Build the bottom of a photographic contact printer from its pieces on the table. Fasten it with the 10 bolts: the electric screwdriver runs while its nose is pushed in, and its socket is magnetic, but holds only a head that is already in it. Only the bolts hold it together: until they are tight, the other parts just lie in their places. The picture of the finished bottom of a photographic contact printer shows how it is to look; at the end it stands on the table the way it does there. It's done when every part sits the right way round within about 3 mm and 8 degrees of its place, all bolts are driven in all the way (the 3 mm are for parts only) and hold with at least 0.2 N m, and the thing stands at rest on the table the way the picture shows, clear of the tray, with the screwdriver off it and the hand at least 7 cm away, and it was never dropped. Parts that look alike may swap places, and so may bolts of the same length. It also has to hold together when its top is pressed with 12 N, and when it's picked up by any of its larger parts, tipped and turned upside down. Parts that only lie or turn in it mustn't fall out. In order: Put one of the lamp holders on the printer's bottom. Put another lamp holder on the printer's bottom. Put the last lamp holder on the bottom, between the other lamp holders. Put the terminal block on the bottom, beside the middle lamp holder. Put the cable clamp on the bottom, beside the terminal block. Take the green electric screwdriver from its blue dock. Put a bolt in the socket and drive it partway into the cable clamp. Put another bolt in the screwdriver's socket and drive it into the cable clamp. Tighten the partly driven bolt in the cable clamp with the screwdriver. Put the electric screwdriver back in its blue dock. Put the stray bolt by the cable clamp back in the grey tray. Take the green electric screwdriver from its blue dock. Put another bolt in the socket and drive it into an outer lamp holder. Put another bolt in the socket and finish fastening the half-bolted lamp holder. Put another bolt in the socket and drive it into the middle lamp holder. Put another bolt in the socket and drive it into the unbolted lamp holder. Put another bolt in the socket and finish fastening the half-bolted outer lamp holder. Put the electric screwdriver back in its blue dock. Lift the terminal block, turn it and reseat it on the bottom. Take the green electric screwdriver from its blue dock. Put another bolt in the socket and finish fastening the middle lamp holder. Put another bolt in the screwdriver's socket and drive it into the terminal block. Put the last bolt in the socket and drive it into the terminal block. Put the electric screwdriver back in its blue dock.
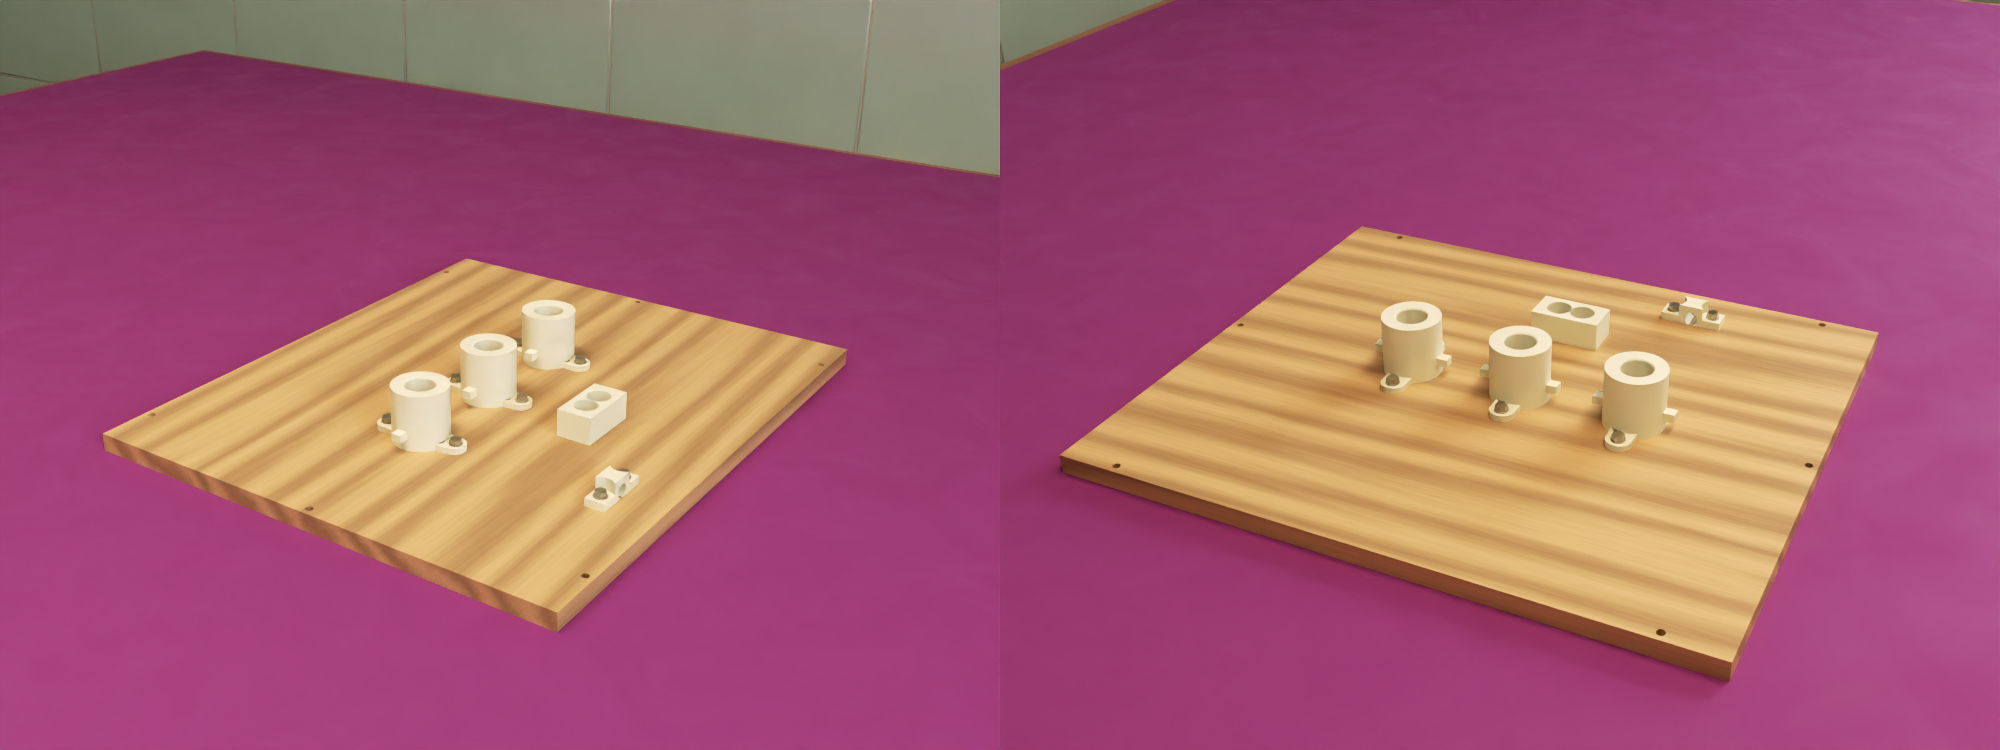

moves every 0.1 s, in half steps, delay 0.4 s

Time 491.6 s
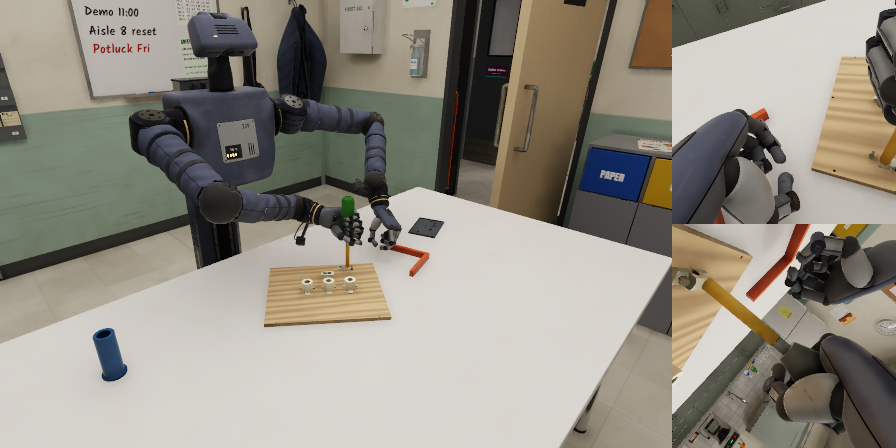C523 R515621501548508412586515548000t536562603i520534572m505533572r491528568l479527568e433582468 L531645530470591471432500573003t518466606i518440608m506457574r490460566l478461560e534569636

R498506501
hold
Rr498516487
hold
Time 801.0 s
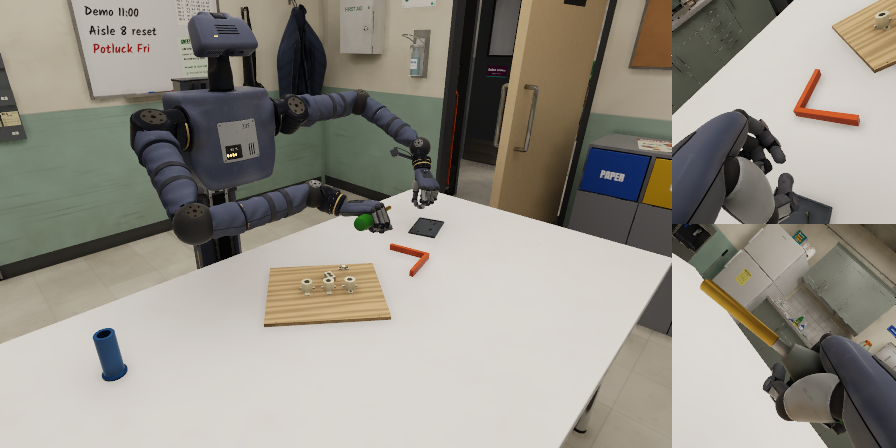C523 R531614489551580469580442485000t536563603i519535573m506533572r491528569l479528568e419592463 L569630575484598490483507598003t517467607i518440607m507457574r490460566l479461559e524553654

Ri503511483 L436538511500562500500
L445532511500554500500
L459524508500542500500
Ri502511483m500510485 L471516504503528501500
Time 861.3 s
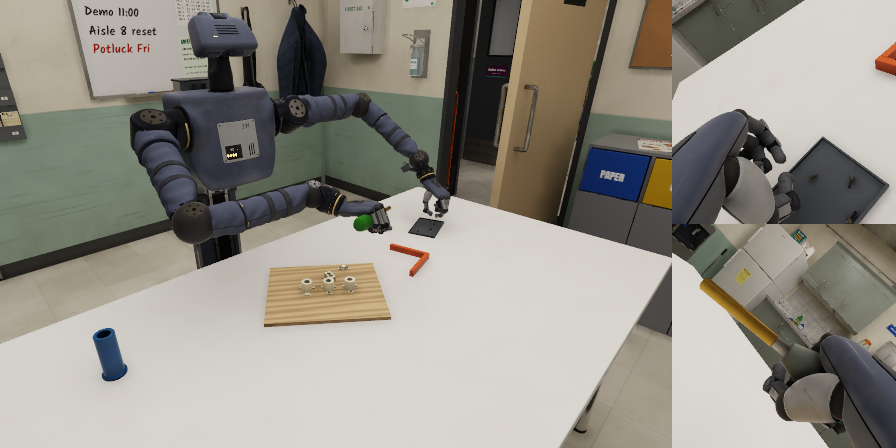C523 R531615489551580469580442484000t536562603i519534572m506533572r491528569l479528568e419591462 L588643587492598483433508574003t518466606i518440608m506456575r490459566l479461559e524554654

Rm500510484
hold
hold
Rl498513478
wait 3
Rl499513478
L497502499
Rr499514482 L494512497
L489528492
L485542488500498500500
L486548487
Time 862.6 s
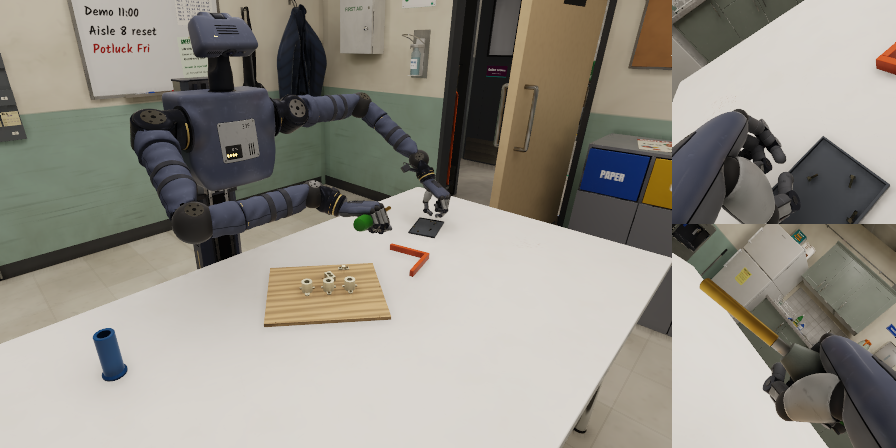C523 R531615489551580469580442484000t536562603i519534572m506533572r491528569l479528568e419591462 L588643587492598483433508574003t518466606i518440608m506456575r490459566l479461559e524554654

Rm499510484 L490544489
L495532496
L499518498
Rm500510484 L500508500
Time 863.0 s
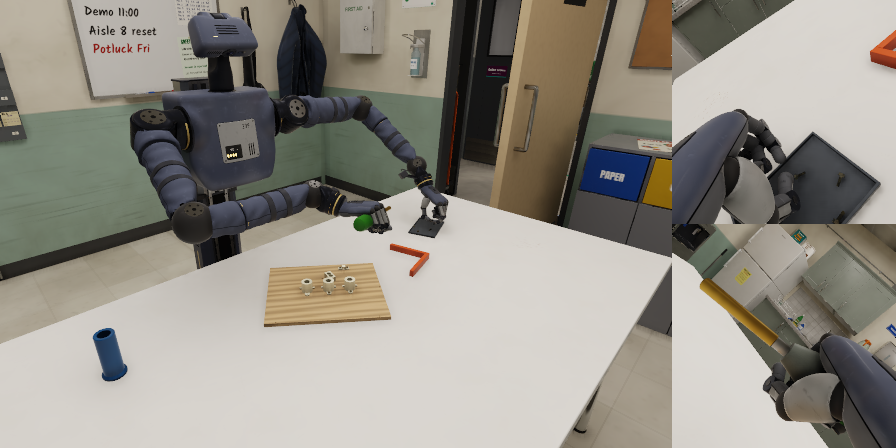C523 R531615489551580469580442484000t536562603i519534572m506533572r492528569l479528568e419591462 L586650585492598483432508573003t518466606i518440608m506456575r490459566l479461559e525557653

hold
hold
hold
Lt500498500i500503499m500500498r500500499l500499499
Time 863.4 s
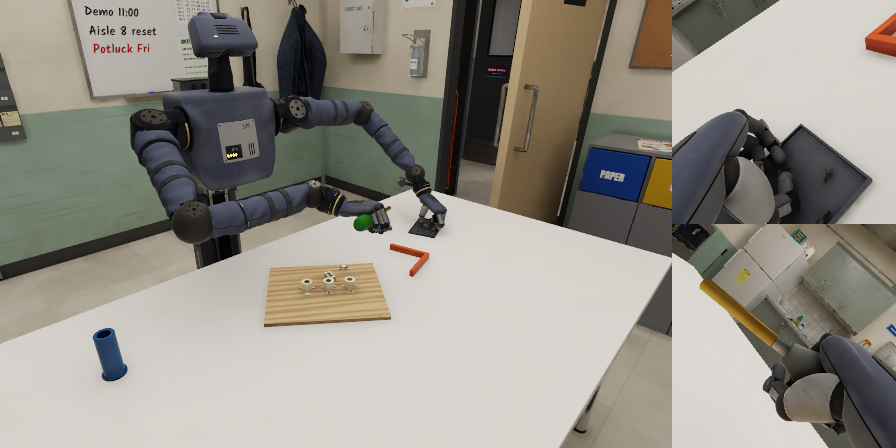C523 R531615489551580469580442484000t536562603i519534572m505533572r491528569l479528568e419591462 L585656584493598483432508573003t518466606i518440608m506456575r490459566l479461559e526561651

Ri503511484 Lm500500497r500500497l500499498
Rr498514482 Lm500500497l501500497
L499504498m500500497r500500497l500500497
Lt499499500m500500497r500500497
Li500501500m500500497l500499498
Ri502511483 L498502501501500502500t500499501m500500497r500499498
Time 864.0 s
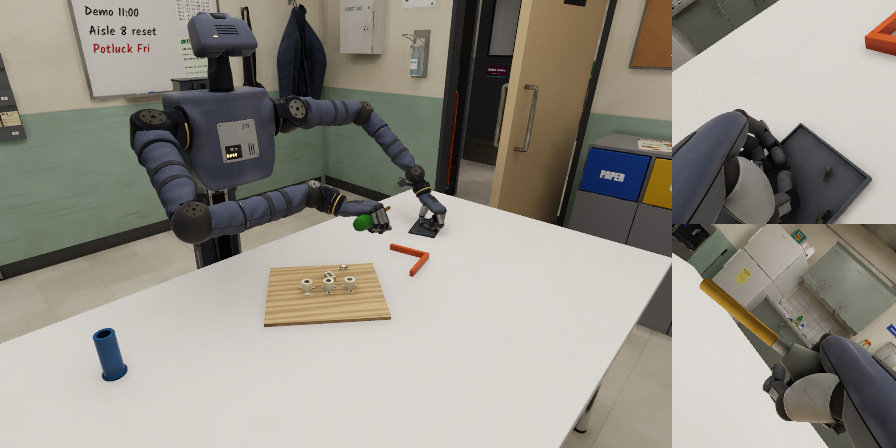C523 R531615489551580469580442484000t536562603i520535572m505533572r492528569l479528568e419591462 L585656584493598483432508573000t518464605i518442607m506456573r490459565l479461558e526561651

L498502501i500501500r500499498l500499499
Lt500499501i500501500
Rm500510485
Li500501500
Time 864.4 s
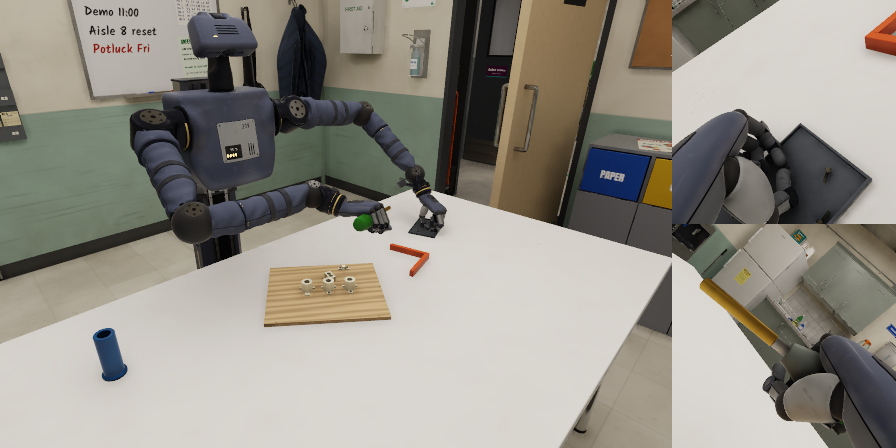C523 R531615489551580469580442484000t536562603i520535572m505533572r491528569l479528568e419591462 L585656584493598483432508573000t518463604i519443607m506456568r490459561l479460555e526562651

Li500501500
Lt500499501
Li500501500
hold
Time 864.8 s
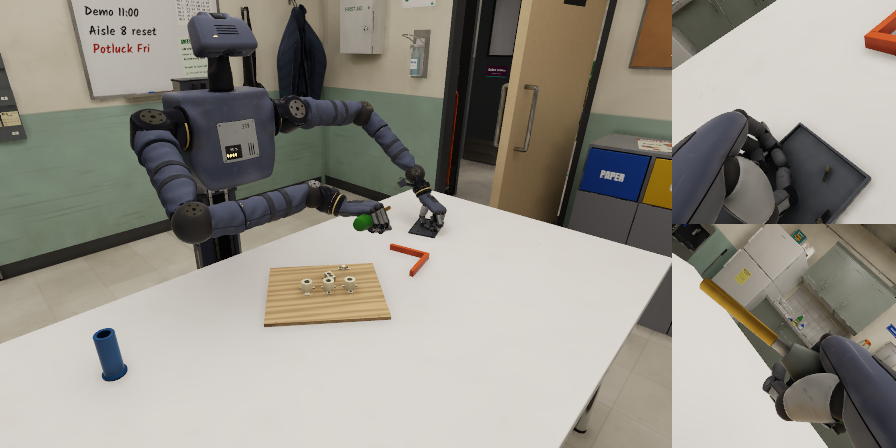C523 R531614489551580469580442484000t536562603i520535572m505533572r491528569l479528568e419591462 L585656584492598483432507573000t518461605i519444607m506456567r490459559l478460554e526562651

Ri502511483 Lt500499500i500501500
hold
hold
Li500501500
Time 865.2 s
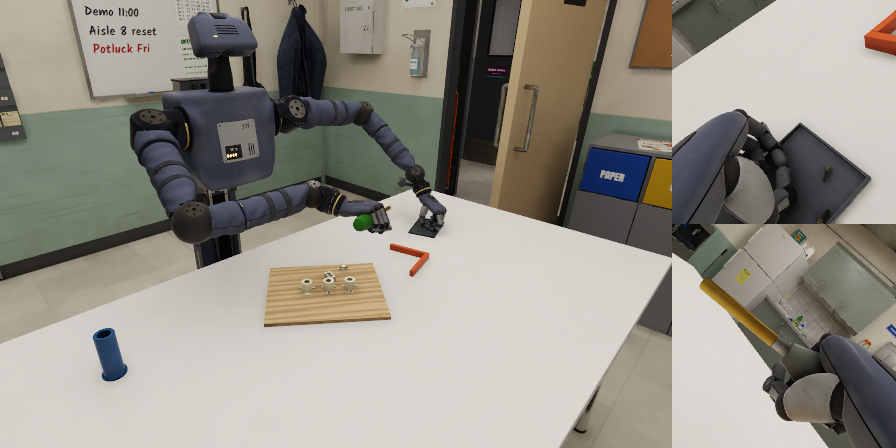C523 R531615489551580469580442484000t536562603i520535572m506533572r491528569l479528568e419591462 L585656584492598483432507573000t518460605i519445607m506456567r490459559l478460554e526561651

hold
hold
hold
Rm500510484 Li500502499
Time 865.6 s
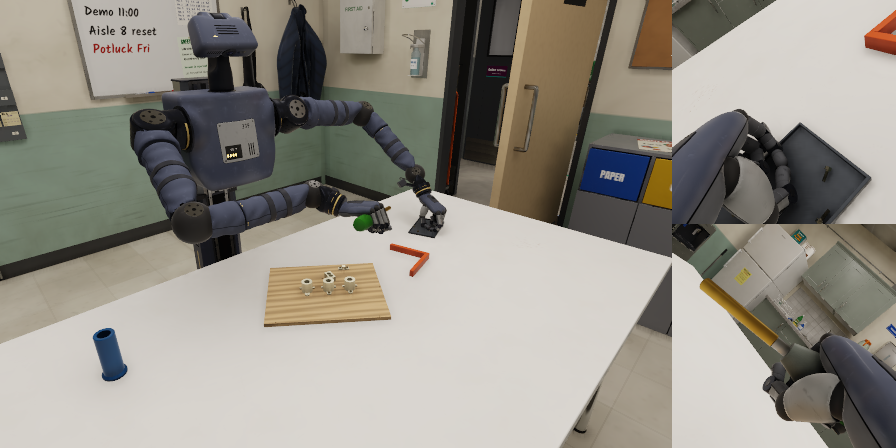C523 R531615489551580469580442484000t536562603i520535572m506533572r491528569l479528568e419591462 L585656584492598483432507573000t518460604i519446607m506456567r490459559l478460554e526562651

hold
hold
Ri501511483 Li500501500
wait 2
Ri502511483 Lt500499500
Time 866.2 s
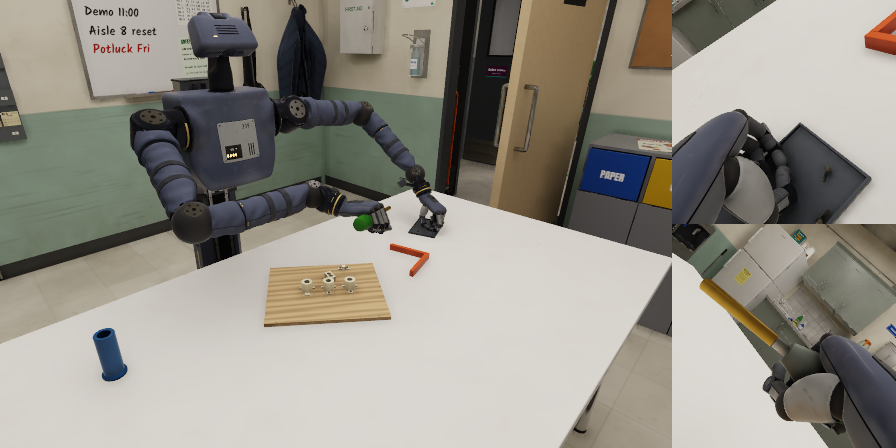C523 R531615489551580469580442484000t536562603i520535572m506533572r491528569l479528568e419591462 L585656584492598483432507573000t518460605i519446607m506456567r490459559l478460554e526562651

hold
hold
Rl499513478
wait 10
Ri502511483m499510484
hold
hold
Rm500510484
hold
hold
hold
hold
hold
Rr499514482
hold
hold
L499500498
hold
L500496500
L498488501500502500500
L498478501500506500500
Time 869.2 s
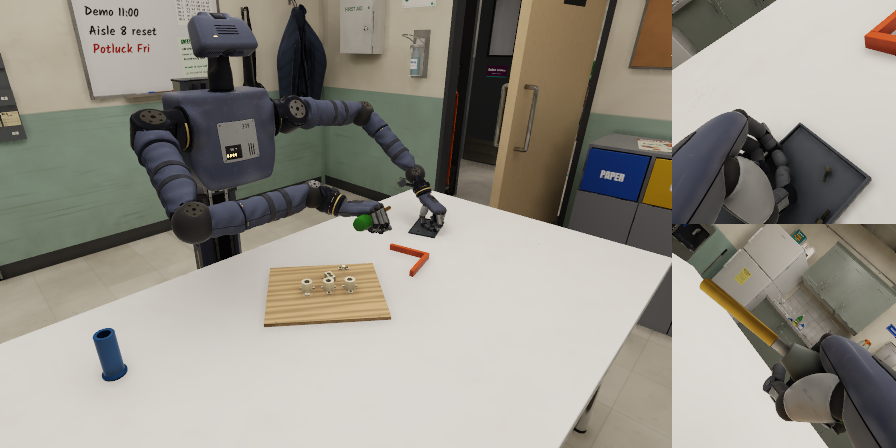C523 R531615489551580469580442484000t536562603i519535572m505533572r492528569l479528568e419591462 L585656584492598483432507573000t518460605i519446607m506456567r490459559l478460554e526562651

R498496501 L497468499500514500500t500498500i500502499
L499462498500524500500
L498460496500538500500
L497464495500550500500
